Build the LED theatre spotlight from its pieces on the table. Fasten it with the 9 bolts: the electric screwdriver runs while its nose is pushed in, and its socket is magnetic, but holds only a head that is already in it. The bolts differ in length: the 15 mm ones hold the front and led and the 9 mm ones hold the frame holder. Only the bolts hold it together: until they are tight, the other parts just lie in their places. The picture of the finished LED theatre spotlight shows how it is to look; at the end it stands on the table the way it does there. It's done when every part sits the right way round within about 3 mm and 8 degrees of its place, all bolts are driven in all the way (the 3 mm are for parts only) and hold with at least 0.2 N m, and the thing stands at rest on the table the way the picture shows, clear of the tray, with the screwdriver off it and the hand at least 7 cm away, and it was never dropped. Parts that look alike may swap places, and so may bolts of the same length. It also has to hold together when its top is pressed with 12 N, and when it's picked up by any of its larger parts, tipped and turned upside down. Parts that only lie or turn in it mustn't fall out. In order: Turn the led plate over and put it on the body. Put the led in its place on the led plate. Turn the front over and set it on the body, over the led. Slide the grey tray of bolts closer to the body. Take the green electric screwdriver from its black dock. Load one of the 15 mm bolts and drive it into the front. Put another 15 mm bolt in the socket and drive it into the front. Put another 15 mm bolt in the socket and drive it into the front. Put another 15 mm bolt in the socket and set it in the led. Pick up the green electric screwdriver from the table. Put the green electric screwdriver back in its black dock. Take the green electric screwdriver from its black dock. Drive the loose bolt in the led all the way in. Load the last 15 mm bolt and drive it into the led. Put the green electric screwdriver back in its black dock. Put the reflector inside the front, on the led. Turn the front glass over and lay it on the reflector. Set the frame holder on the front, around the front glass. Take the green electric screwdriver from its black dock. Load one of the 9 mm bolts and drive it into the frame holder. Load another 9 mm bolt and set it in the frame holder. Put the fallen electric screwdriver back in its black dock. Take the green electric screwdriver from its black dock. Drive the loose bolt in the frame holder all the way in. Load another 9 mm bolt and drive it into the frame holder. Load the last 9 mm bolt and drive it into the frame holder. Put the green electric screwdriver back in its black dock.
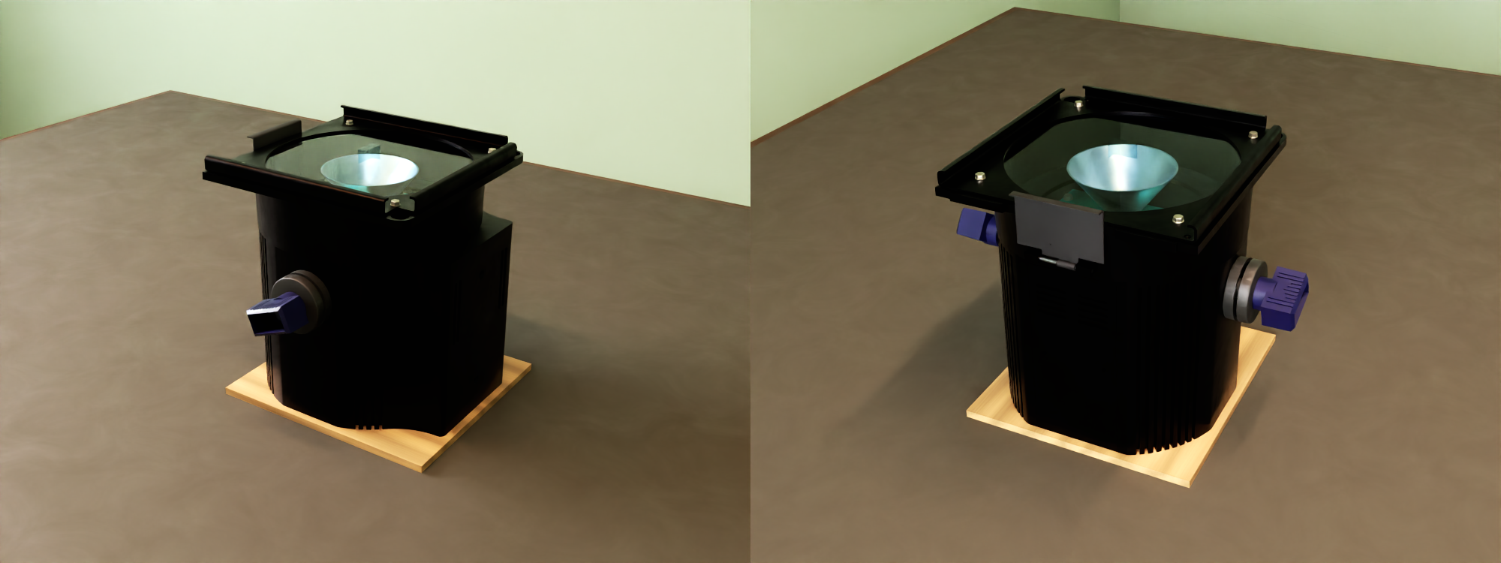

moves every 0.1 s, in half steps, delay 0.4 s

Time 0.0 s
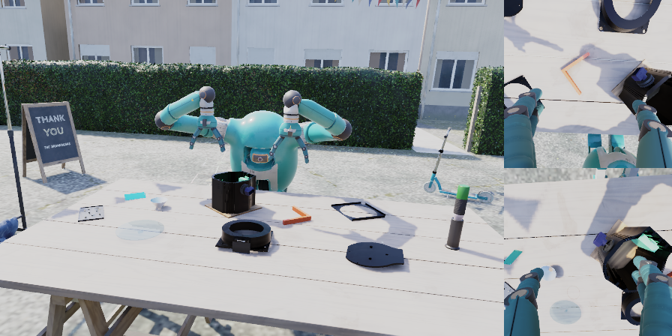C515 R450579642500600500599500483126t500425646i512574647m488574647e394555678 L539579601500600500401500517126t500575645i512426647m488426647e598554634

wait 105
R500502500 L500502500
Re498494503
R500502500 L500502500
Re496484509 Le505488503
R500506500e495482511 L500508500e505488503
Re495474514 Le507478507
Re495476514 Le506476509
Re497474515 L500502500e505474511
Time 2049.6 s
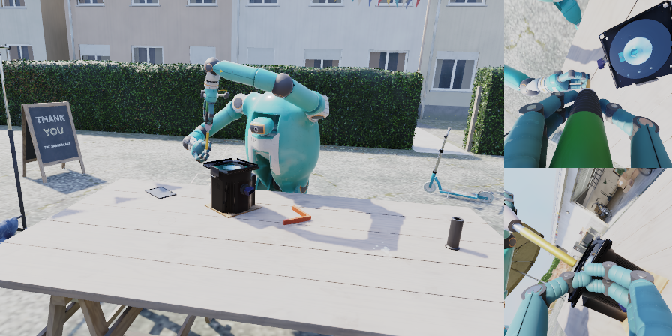C515 R449589649550501414452583473000t500496629i512504630m488504630e428588774 L452549642490597520527522406026t500522644i512478646m488479646e529508611

hold
hold
hold
hold
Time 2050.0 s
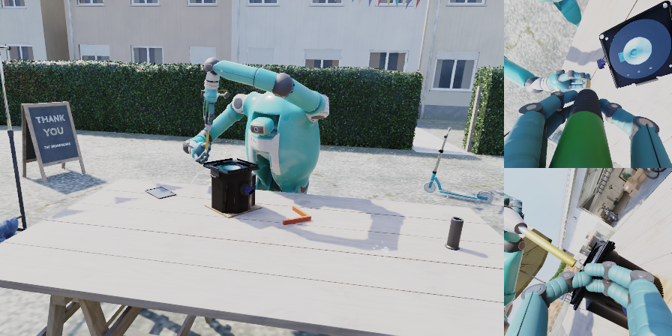C515 R449589649550495414455584469000t500496629i512504630m488504630e432592774 L452548642490597520527522406026t500522644i512478646m488479646e529508611

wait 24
R503496500501502498500
R506490499503502492500
R506488499504502491500
R504490498
R501492498501500498500
R501494498
R501496498
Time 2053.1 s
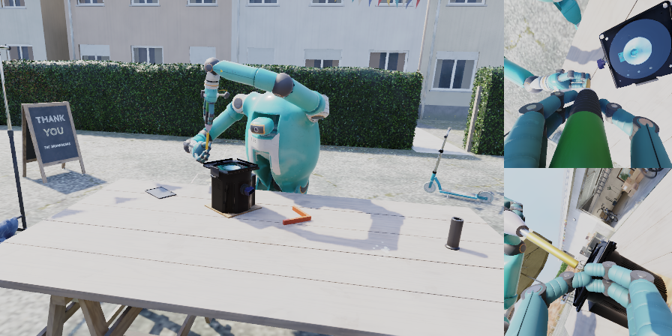C515 R450587649549495413458586471000t500496629i512504630m488504630e431592774 L452548642490597520527522406026t500522644i512478646m488479646e529508611

R504498498
R505498496
R503500495
R503500495503500502500e488486496 L502498501500498500500
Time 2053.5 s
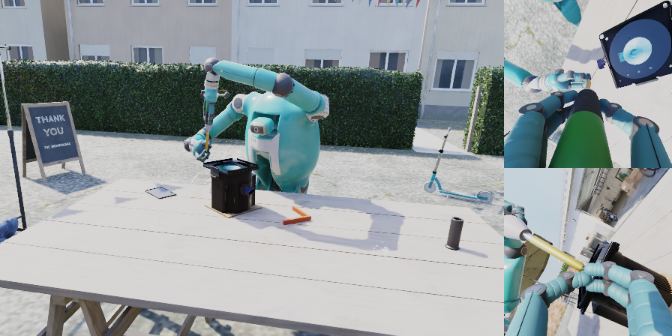C515 R450586649549495413459587472000t500496629i512504630m488504630e430591774 L452548642490597520527522406026t500522644i512478646m488479646e529508611

R501498498507500507500 L502500501501490498500
R500496503511498512500 L502498501503476495500
R499500502514498512500t500504498i500496498m500497498 L500500500505460493500
R497498500512500511500 L499500502506450492500
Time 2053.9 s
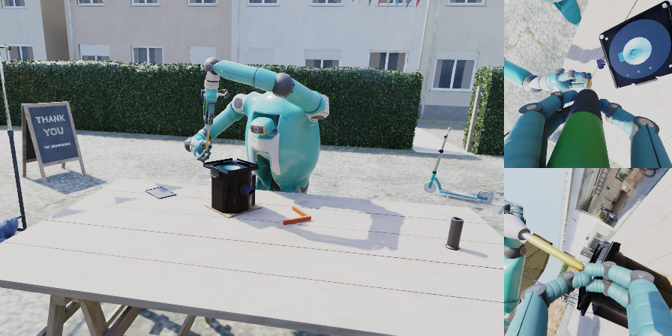C515 R451586648549495413459587472000t500496629i512504630m488504630e430591773 L452548642490597520527522406026t500522644i512478646m488479646e529507611

R499498502t500502499i500498499m500498499 L502500501507446490500e507488500
L502498501508446491500
L502496501506446492500
L500498500506446492500
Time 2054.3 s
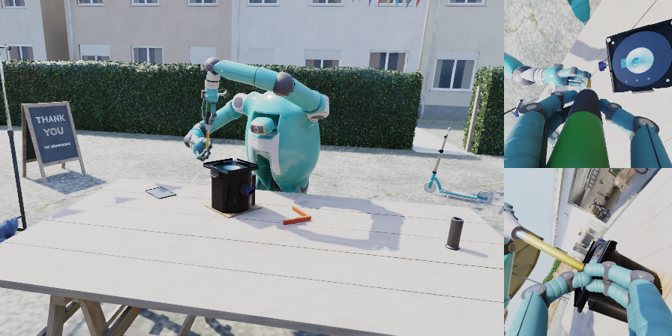C515 R451586648549506413452585479000t500496629i512504630m488504630e424582774 L452548642490598519548522415026t500522644i512478646m488479646e529507612

Rt500504498i500496498m500497498 L500498503506446492500e506486502
Rt500501499i500498499m500499499 L502498501507446490500
R502498501 L502496501507446490500
R502498501m500498499 L500498500506446492500e506486502
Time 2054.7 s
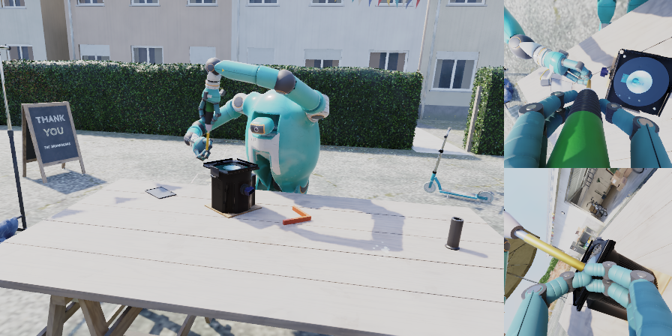C515 R451586648549508413451585480000t500496629i512504631m488504630e422579774 L453548642488598519579521442026t500522644i512478646m488479646e530505612

Rt500502499i500497499 L502498501506446492500
R502498501502498504500m500497499 L502498501506462495500
R500496500509498508500 L500498500502494501500
R500496500512500511500m500498499 L501500498498522503500
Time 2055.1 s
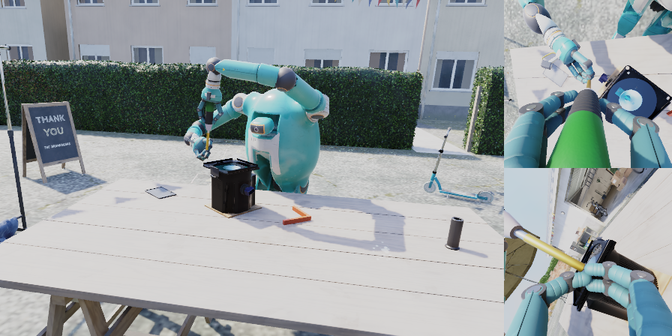C515 R451586648549508413451585480000t500496629i512504631m488504630e422579774 L453548642488598518597516480026t500522644i512478646m488479646e531502612

R497496500510500510500i500498499 L500500500495538507500e498506499
R497498500509500508500 L497500500497534508500
L499500502499518504500
R500498500
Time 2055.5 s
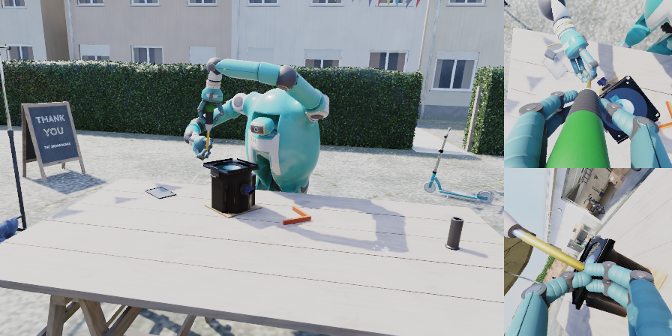C515 R451586648549514414448584483000t500496629i512504631m488504630e419575774 L453548642487598518599514497026t500522644i512478646m488479646e532500612

hold
Rt500501499
hold
hold
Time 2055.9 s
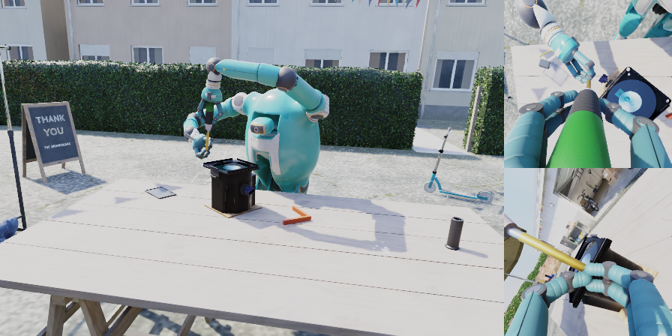C515 R450586649548520415444582487000t500496629i512504631m488504630e415567773 L453548642487597519596517478026t500522644i512478646m488479646e532502612

L500500500
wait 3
R500500500m500499499
R500504503i500498499
R500506503
R500510503
R498514503
